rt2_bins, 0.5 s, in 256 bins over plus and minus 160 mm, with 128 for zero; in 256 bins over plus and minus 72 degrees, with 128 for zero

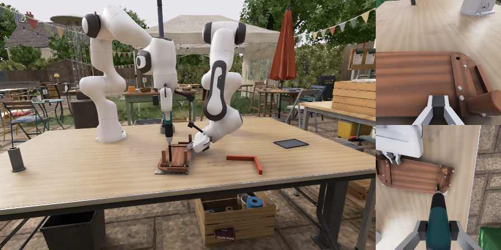R 544 -11 227, 0 1 -100, 100 -7 0, 31. L 395 94 34, -21 -83 -52, -97 24 -1, 0. Camera 1301 -38 380, -96 13 -25, 14 99 -3

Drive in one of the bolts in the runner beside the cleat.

0 128 126 128 128 128 128 186 128 128 128 128 128 128 255
